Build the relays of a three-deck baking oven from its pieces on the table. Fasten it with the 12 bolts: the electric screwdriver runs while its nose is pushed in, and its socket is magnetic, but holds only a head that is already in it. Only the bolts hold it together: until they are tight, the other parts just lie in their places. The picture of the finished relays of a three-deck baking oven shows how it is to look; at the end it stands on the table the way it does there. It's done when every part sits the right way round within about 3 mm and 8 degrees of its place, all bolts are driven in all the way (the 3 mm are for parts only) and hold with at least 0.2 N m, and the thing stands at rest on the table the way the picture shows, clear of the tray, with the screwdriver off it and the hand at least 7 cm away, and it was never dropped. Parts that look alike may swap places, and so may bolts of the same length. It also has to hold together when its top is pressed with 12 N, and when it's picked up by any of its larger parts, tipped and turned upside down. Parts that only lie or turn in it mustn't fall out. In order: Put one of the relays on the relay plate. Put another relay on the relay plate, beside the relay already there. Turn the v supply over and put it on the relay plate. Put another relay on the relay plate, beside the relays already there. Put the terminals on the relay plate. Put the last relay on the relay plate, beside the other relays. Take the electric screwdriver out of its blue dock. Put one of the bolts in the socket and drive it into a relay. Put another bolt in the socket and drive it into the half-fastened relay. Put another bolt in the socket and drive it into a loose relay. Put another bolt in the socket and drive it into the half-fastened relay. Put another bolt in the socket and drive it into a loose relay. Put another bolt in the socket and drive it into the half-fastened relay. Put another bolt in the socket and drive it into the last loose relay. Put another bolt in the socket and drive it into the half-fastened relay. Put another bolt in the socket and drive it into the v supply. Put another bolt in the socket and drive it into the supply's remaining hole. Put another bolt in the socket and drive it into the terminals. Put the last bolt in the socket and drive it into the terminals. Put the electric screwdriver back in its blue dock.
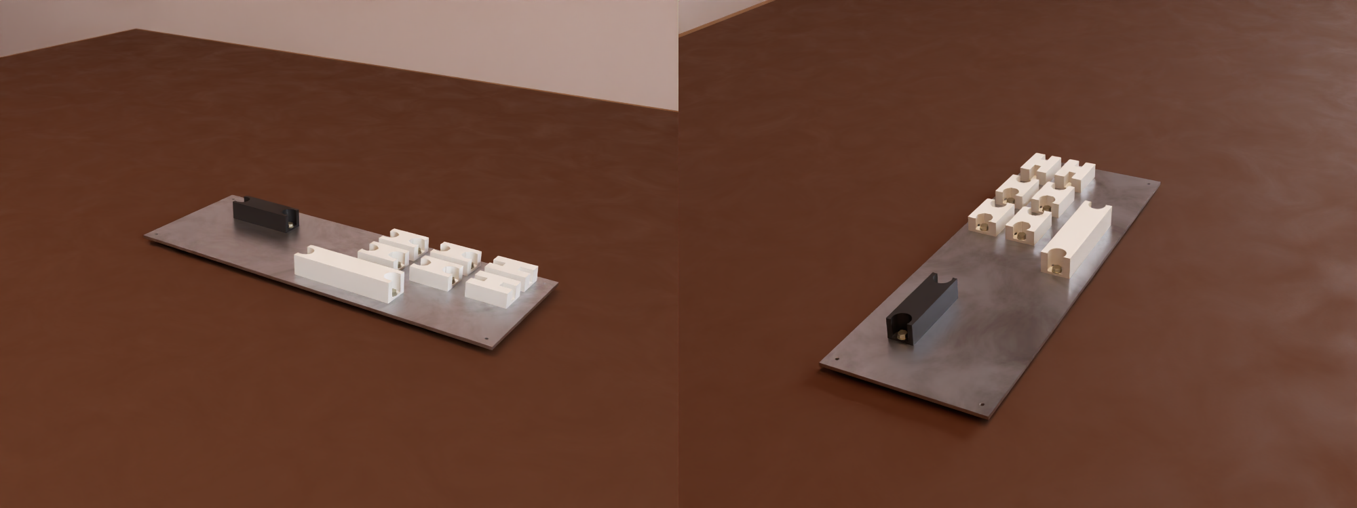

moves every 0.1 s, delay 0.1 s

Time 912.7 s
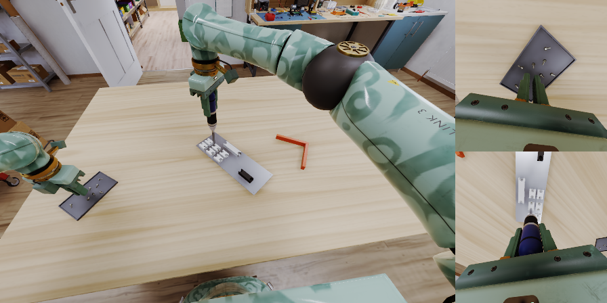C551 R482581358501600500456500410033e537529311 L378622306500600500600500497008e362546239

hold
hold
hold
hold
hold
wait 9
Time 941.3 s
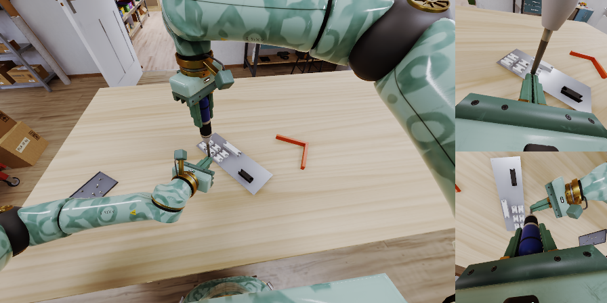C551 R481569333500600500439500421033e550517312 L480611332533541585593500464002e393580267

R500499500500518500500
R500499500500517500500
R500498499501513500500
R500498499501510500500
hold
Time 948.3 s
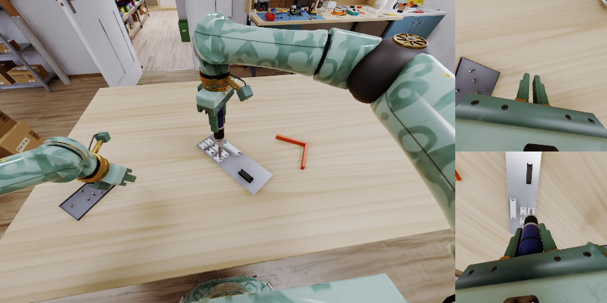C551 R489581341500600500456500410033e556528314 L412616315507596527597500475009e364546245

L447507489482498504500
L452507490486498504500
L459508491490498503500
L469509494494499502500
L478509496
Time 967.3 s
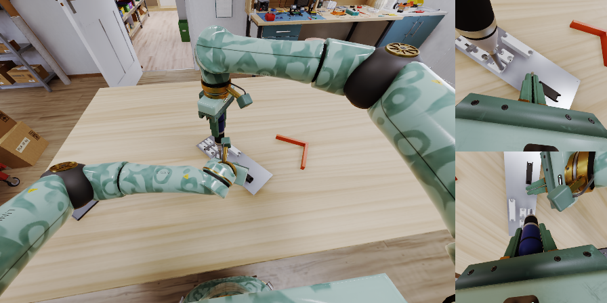C551 R489586341500600500456500410033e557531314 L503620332525571566593500464002e418572287

L500503499
L500506500
R500499500 L501507501
R500502500 L502507501
R500503499 L501506500
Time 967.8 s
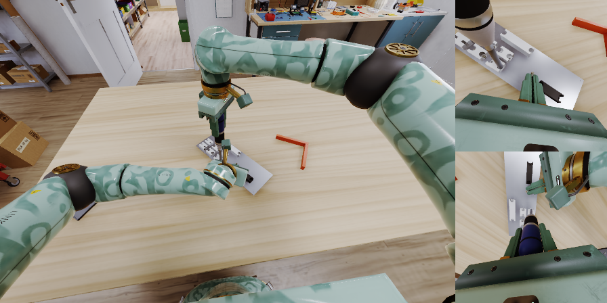C551 R489586341500600500456500410033e557531314 L504623333525571566593500464002e419574287

R500504499 L500505500
R500505499 L499504500
R500505500 L499503500
R500505499 L499503500
hold
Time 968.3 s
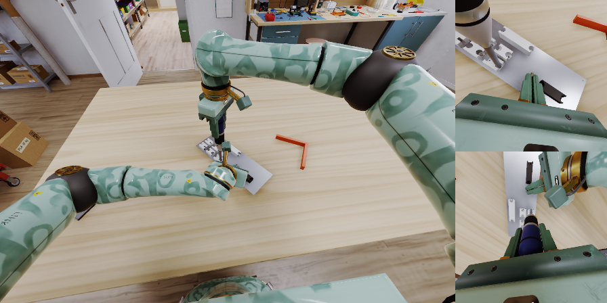C551 R489587342500600501456501410033e556532314 L503624333526570566593500464002e419574286

hold
R500504500
hold
hold
hold
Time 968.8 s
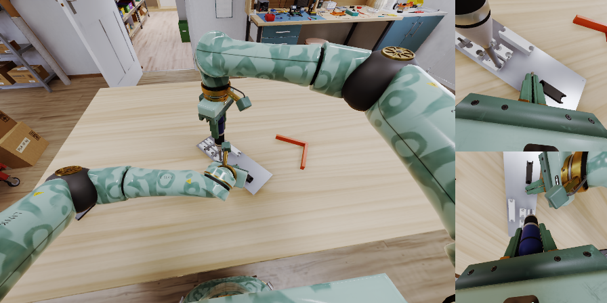C551 R489588341500600501456501410033e556532314 L503624333526570566593500464002e419574286

hold
hold
R501504499
hold
R501505500
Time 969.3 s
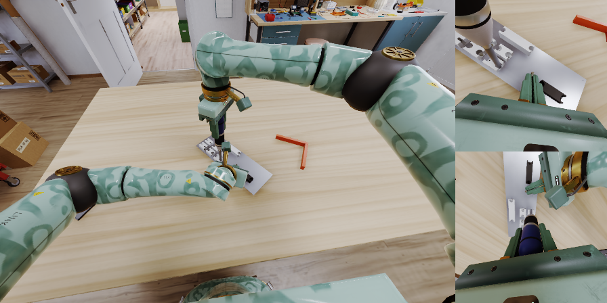C551 R489588341500600501456501410033e557532315 L503624333526570566593500464002e419574286

hold
hold
R500505499
hold
hold
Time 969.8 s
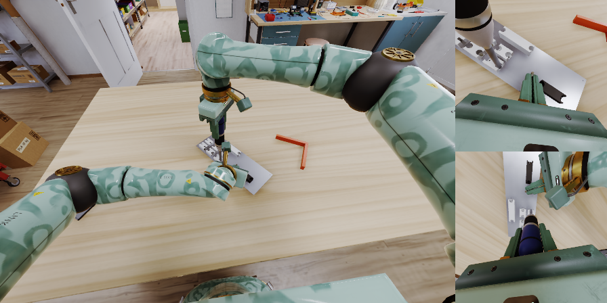C551 R489588341500600501456501410033e557532315 L503624333526570566593500464002e419574287

hold
R501505500
hold
hold
hold
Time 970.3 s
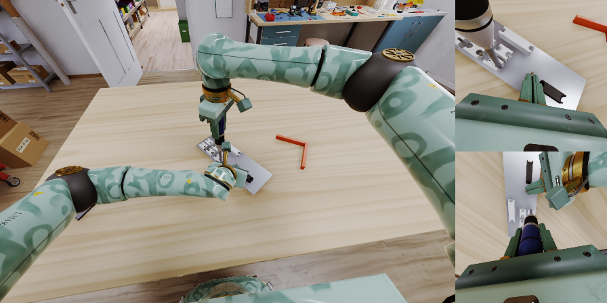C551 R489588341500600501456501410033e557532315 L503624333526570566593500464002e419574287

R500504500
hold
hold
hold
R500504499500500500500
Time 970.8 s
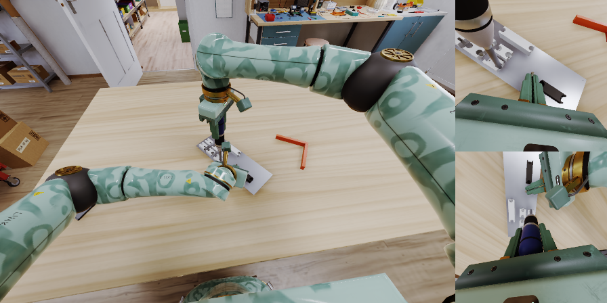C551 R489588342500600501456501410033e557532315 L503624333526570566593500464002e419574286

hold
hold
R501504500
hold
hold
hold
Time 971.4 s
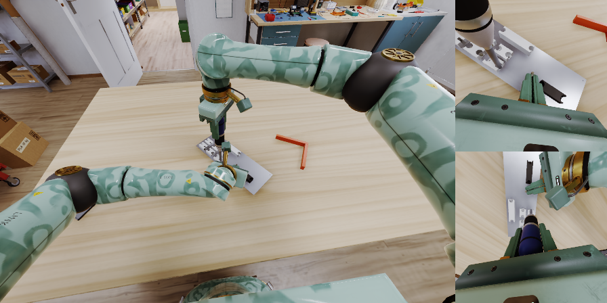C551 R489588341500600501456501410033e557532315 L503624333526570566593500464002e419574286

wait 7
R500503500
R500502500
R501499500
R501497499
R500494499
R500489499
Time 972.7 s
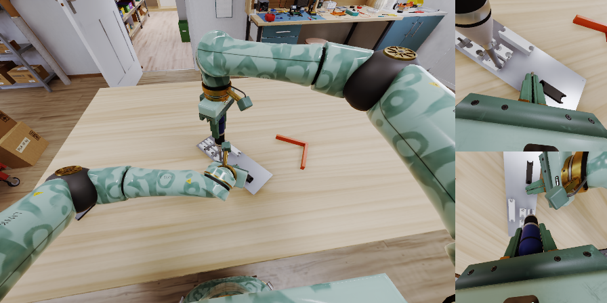C551 R489587341500600501456501410033e557532314 L503624333526570566593500464002e419574286

R500483500
R500484500 L499502499
R500490500
R499494500 L499500499
R498495499 L498497500500499500500
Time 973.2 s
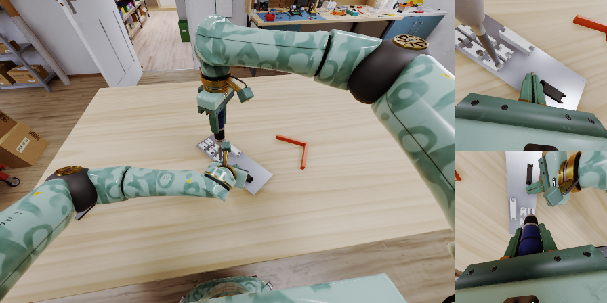C551 R489582341500600501456501410033e557528314 L503624333526570566593500464002e419574286

R496492497 L496491501503500499500
R493487494 L492485501507500497500
R488481491 L484481500512500495500
R484476489 L475479500518500493500
R483474488 L468480499523500491500
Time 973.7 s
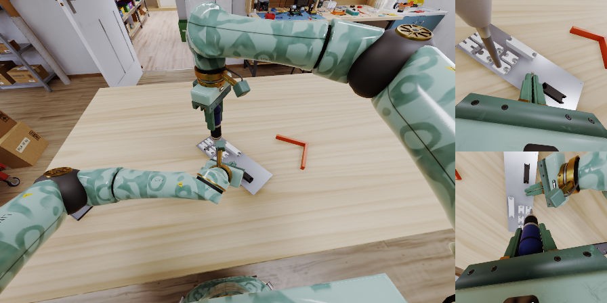C551 R485575338500600501456501410033e552522313 L498618333529560575593500464002e409575282

R486476489 L465483499525499490500
R490482492 L468488498523500491500
R495489496 L475492498518500493500
R498495498 L483495498512500496500
R500498499 L491498498506500498500
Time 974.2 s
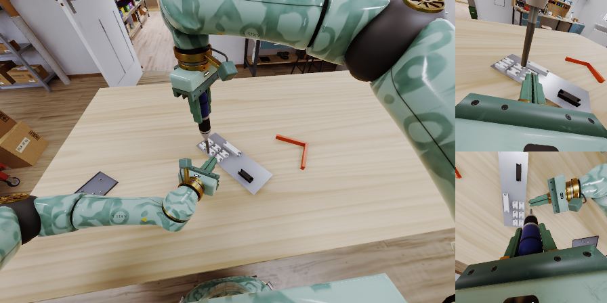C551 R480566335500600501456501410033e549517311 L482611333534524591594499465002e394579270

hold
hold
hold
hold
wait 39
R501498497
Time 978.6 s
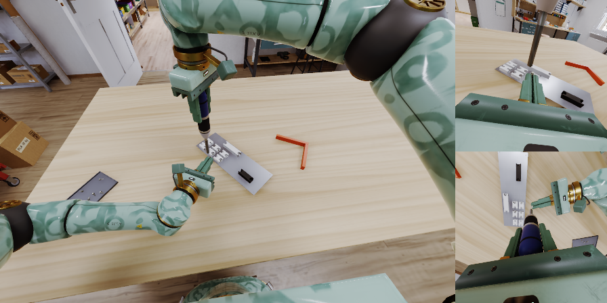C551 R479566335500600501456501410033e548517311 L481611332534521592594500465002e394579269

R502499496
R504501495500501500500
R505504494
R503504495500501500500
R501502498 L499499499
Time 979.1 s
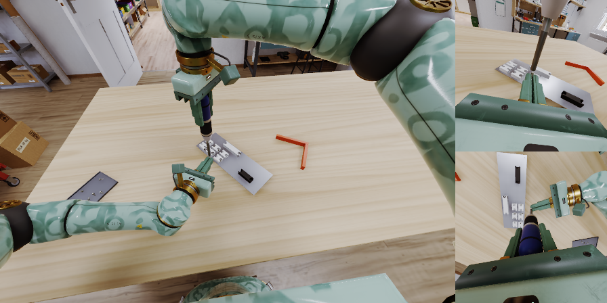C551 R481568332500600501455501411033e551518312 L481611332534521592594500465002e394579269

R500501499
hold
R500500499500503500500
R500500500500506500500
R500500499500510500500 L501498500
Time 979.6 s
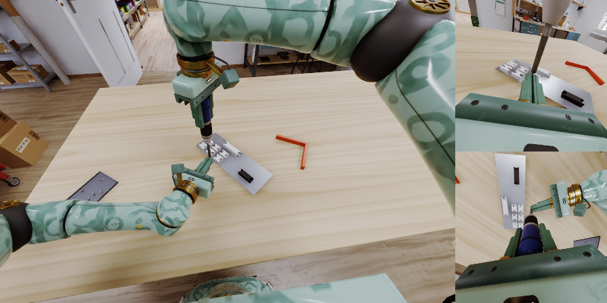C551 R481569332500600501452501412033e551518312 L480611332534521592594500465002e393579269

R500500499500514500500
R500500499500516500500
R500500499500518500500
R500500499500518500500
R500500499500516500500
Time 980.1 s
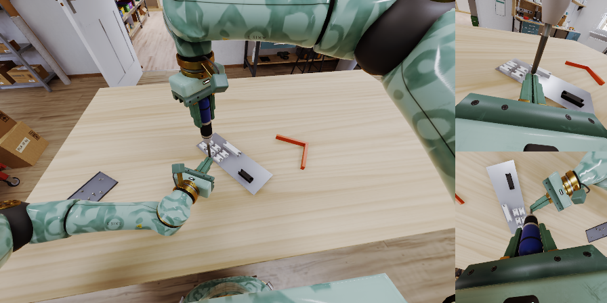C551 R481569332500600501429501429033e550515311 L481611332534521591594500465001e394579269

R500500499500513500500
R500500500500509500500
R500500500500505500500
R500499500
hold
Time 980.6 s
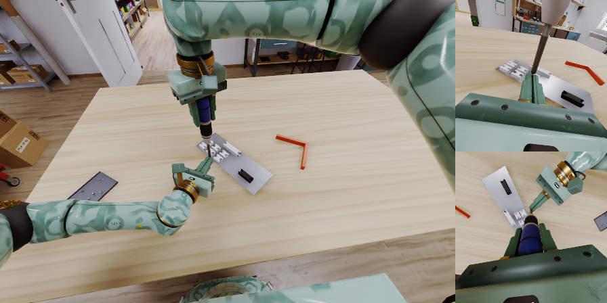C551 R481569333500600500418500443033e550513310 L481611332534521591594499465002e394579269

R500499499
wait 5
L500499499501500500500
hold
R500499500500501500500
R500499500500504500500
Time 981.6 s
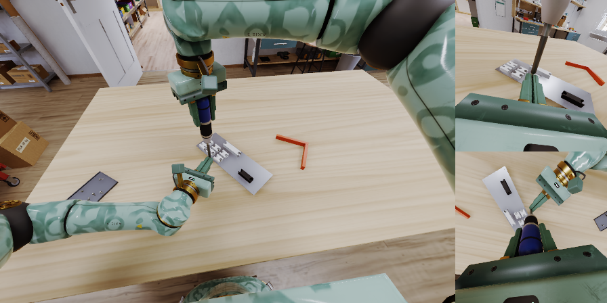C551 R481569333500600500418500443033e550513310 L481611332534520592594500465002e394579269

R500499499501509500500
R500499499501514500500
R500499499501519500500
R501499499500523500500
R501498499500525500500
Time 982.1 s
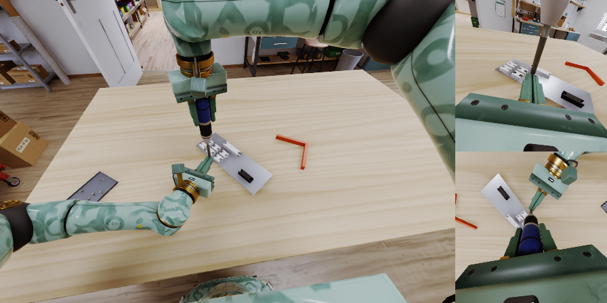C551 R481569332500600500405500469033e550510309 L481610332535520592594500465001e394579269

R501498500500526500500
R501498500501526499500
R500498500501525499500
R500497500501525499500
R500497500501525500500
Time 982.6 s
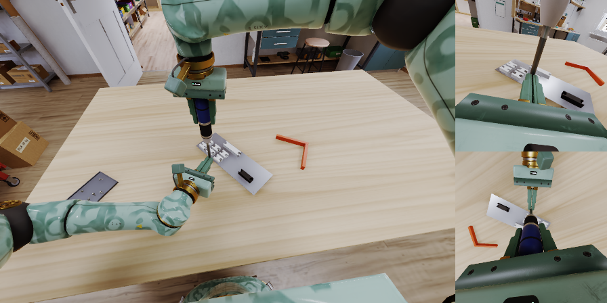C551 R481569333500600500401500512033e549506308 L481610333535520592594500465001e394579269

R501498499501525500500
R501497499501526499500
R500498499500525499500
R500498500500522500500
R500499499501518500500
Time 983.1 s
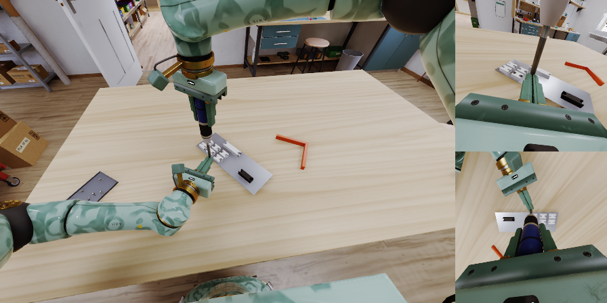C551 R481569333500600500417500556033e547501305 L481610332535520592594500465001e394579269

R501498499501512500500
R500498499501506499500
hold
R500498500500501500500
hold
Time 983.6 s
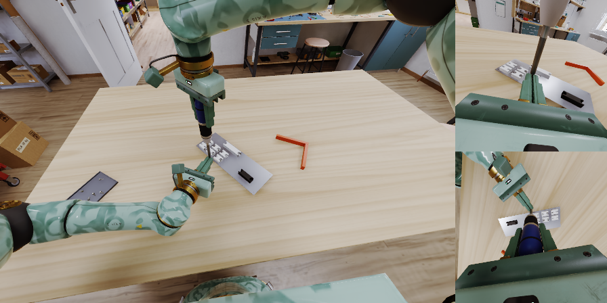C551 R481569332500600500427500568033e546499304 L481610332534520592594500465002e394579269

hold
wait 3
R501496499
R501495499
hold
hold
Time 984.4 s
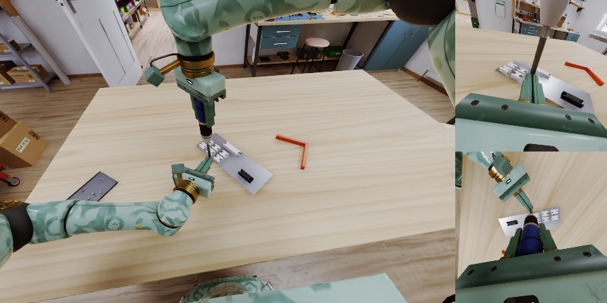C551 R481569332499600500427499568033e547499304 L481610332535520592594500465002e394579269

hold
hold
R500497499
hold
hold
hold
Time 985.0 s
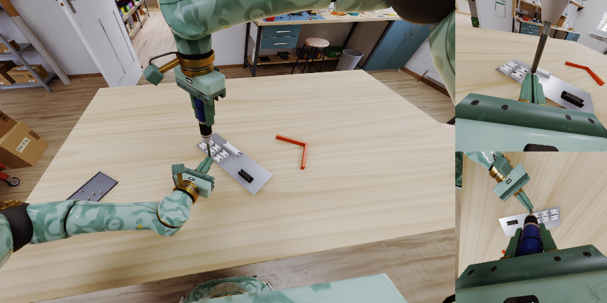C551 R481568332500600500427500568033e546499304 L481611332534520592594500465002e394579269

hold
R500498500500499500500
R500497500500498500500
R500497500500491500500
R500496500500482500500
R500496501500470500500
R499497501500461500500
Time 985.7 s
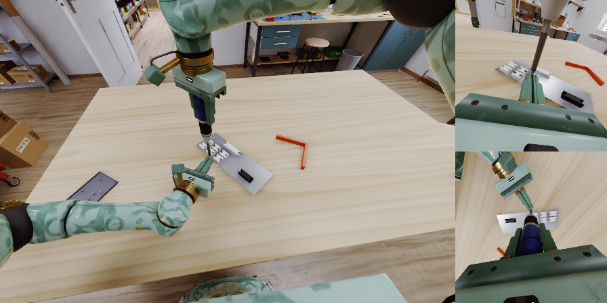C551 R481567333500600500418500557033e547500305 L481610332534520592594500465002e394579269

R499498501500457500500
R499497501500456500500
R499497500500455500500
R499498500500456500500
R499498500500456500500
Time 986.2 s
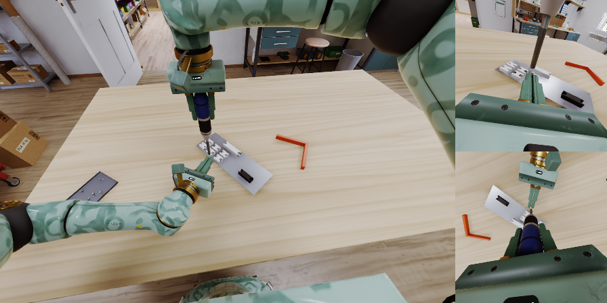C551 R480567334500600500403500474033e549510309 L481610332534520592594500465002e394579269

R499498501500456500500
R499498501500458500500
R499498501500462500500
R499498501500472500500
R499498500500484500500
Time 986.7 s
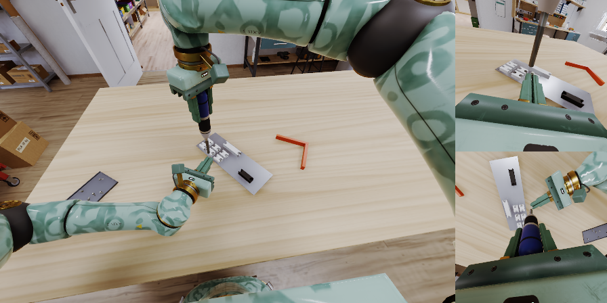C551 R480566334501600500443501418033e548516311 L481610332534520592594500465002e394579269

R500499499500493500500
hold
hold
hold
hold
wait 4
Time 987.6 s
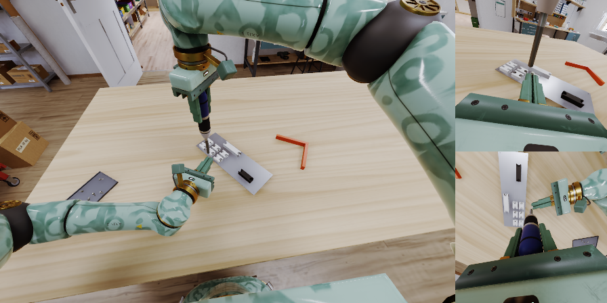C551 R480566335501600500456501410033e548518312 L481610332534520592594500465002e394579269

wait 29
R501498497
R502499495
R503502494
R503503494
R502502496
R501501498
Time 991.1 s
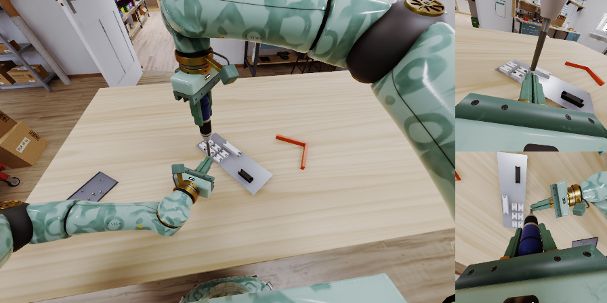C551 R481568332500600500456501410033e550518312 L481611332534520592594500465002e394579269

hold
R500500499
R500500499500503500500
R500500499500508500500
R500500500500514500500
